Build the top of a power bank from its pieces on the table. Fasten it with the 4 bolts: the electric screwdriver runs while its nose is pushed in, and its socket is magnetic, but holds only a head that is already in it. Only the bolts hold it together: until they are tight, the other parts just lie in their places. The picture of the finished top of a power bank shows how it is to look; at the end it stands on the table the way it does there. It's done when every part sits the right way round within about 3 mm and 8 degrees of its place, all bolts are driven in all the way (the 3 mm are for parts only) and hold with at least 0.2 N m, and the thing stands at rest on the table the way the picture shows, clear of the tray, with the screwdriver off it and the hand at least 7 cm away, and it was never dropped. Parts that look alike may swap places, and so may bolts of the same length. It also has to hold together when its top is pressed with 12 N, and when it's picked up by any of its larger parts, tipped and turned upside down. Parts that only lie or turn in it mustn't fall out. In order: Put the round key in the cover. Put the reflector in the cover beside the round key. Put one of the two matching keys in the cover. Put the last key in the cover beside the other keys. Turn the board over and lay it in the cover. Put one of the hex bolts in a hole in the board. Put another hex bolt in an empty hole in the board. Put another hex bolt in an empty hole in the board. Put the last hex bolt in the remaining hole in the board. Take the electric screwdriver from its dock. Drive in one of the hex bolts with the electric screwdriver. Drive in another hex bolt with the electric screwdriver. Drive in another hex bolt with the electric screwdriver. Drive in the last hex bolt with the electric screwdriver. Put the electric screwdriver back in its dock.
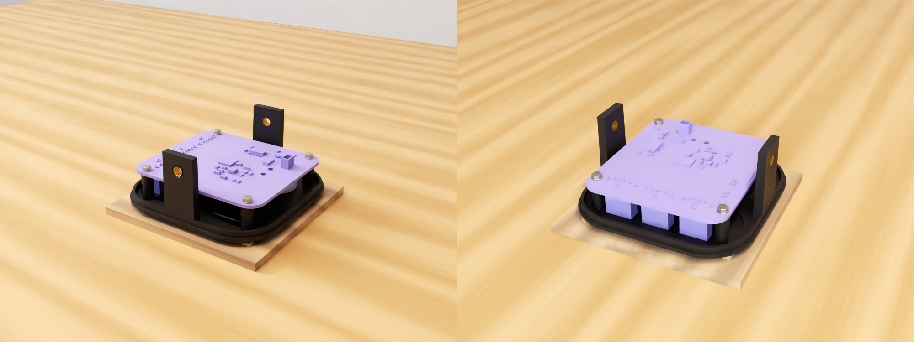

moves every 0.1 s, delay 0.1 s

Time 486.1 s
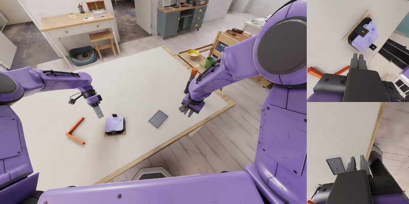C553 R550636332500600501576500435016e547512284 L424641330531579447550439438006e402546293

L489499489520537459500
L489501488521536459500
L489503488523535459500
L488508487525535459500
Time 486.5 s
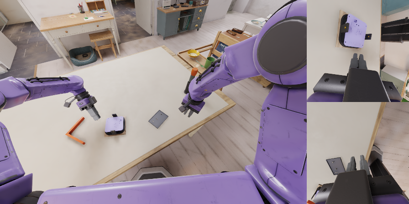C553 R550636332500600501576500435016e547512284 L421640328542574448502441419006e394551288

L488515487526533460500
L488525489527531462500
L490533491525527466500
L492535494520520474500
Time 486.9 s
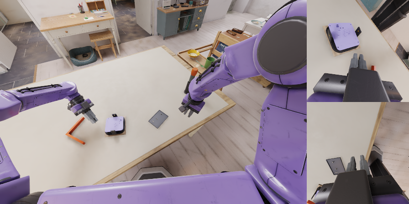C553 R550635332500600501576500435016e547512284 L418644324553567448454472416006e385560283

L496531495514513483500
L498521497
L500512498504503496500
hold
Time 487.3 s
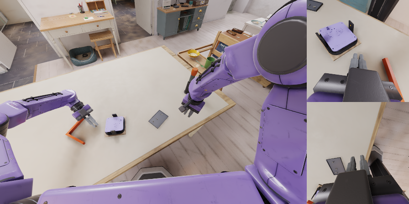C553 R550636332500600501576500435016e547512283 L416654322559563449436499423006e384569283

hold
hold
hold
hold
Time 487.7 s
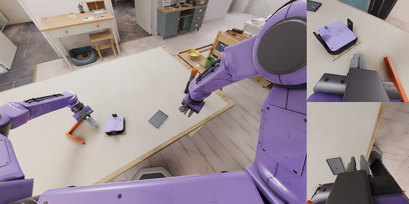C553 R550636332500600501576500435016e547512284 L416655322560563450435501424006e384570283

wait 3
L500501500
L500503500
L500505501
L500506501
L500506501
L500506500
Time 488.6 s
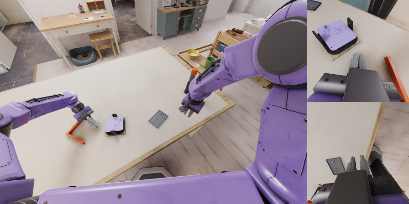C553 R550636332500600501576500435016e547512284 L416656322560562450435501424006e385571284

L500506499
L500506499
L500505500
L500500500
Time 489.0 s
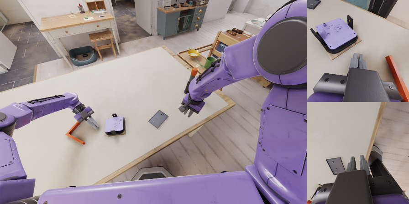C553 R550636332500600501576500435016e547512284 L416658322560562450435501424006e385572284

hold
hold
hold
hold
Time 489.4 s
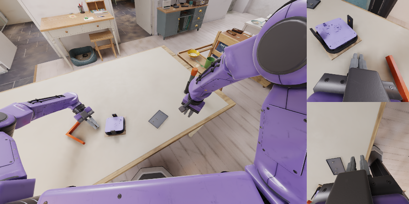C553 R550636332500600501576500435016e547512284 L415658322560562450435501424006e385572284

hold
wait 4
L500500500500500500514
L500500500500500500510
hold
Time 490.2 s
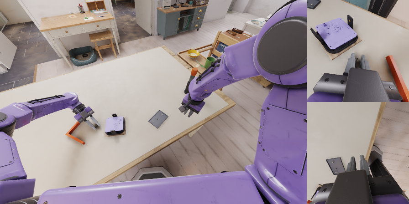C553 R550636332500600501576500435016e547512284 L415658322560562450435501424017e385572284

L500500500
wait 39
L500499500
L500495500
L500489500500500500496
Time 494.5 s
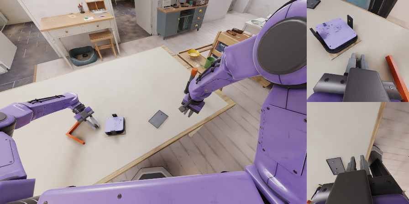C553 R550636332500600501576500435016e547512284 L415658322560562450435501424016e385572284

L499482501501498502500
L498477502503496505500
L497478503504494507500
L496483503504493507500
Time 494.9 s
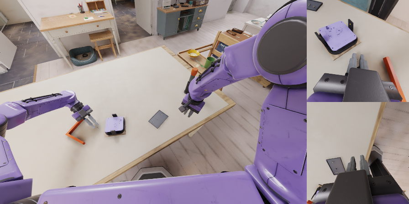C553 R550636332500600501576500435016e547512284 L415652323559566453437500422012e382567281

L497490502503495505500
L498496502502497503500
hold
hold
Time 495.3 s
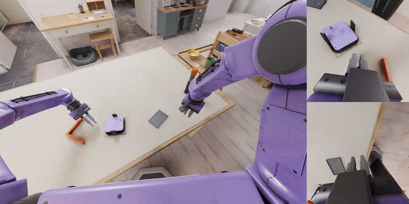C553 R550636332500600501576500435016e547512284 L414650323558569457441500419012e380564278

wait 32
L500501499
L501504499
L501506498
L502507498
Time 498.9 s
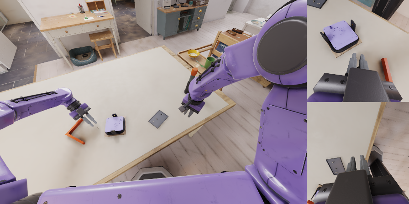C553 R550636332500600501576500435016e547512284 L414650323558570457441500419012e380564278

L502507498500501500500
L503507499
L503507499
L503507499500501500500
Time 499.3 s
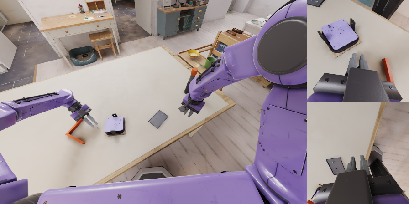C553 R550636332500600501576500435016e547512284 L415652323558570457440500420012e381565278

L502507498
L502507498
L502508498
L501508498
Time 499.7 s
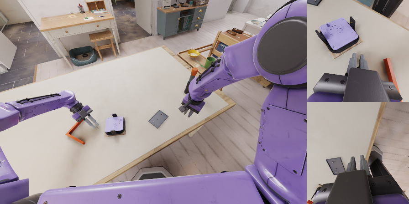C553 R550636332500600501576500435016e547512284 L416655322557569457440500420012e381566279

L501508499
L501507501
L501507501
L500506501
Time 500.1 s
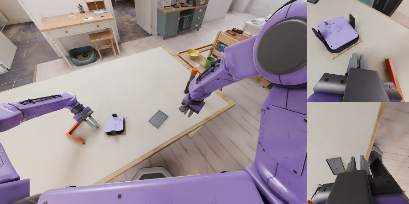C553 R550636332500600501576500435016e547512284 L416657322557569456440500420012e382567280

L499506500
L499505500
hold
L500500500
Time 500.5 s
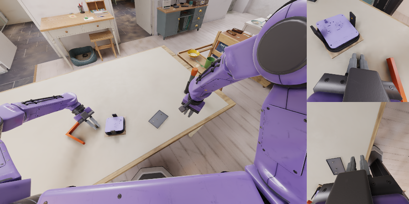C553 R550636332500600501576500435016e547512284 L416658322557569456440500420012e382568281

hold
hold
hold
hold
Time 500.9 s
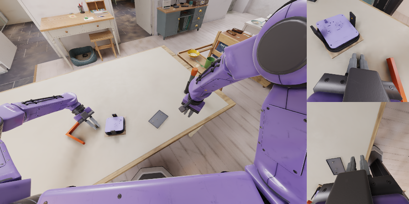C553 R550636332500600501576500435016e547512284 L416658322557569456440500420012e382568281

hold
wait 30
L500500500500500500488
hold
hold
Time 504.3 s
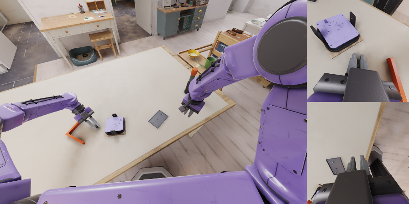C553 R550636332500600501576500435016e547512284 L416658322557569456440500420005e382568281

hold
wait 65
L500494500
L500487499
L500474500498499502500
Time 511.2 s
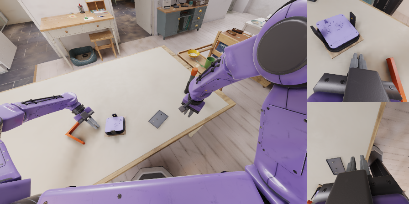C553 R550636332500600501576500435016e547512284 L416658322557569456440500420006e382568281

L500463501496497504500
L502456504490490510500
L506453506484482518500
L509457508478474526500
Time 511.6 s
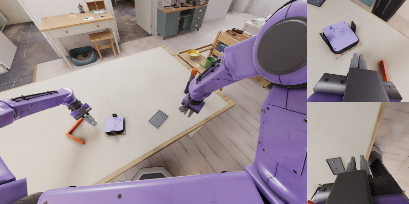C553 R550636332500600501576500435016e547512284 L416646323555571456447490416006e381560278

L510464508474469531500
L510474508472465534500
L510483509473463535500
L510489510474462536500
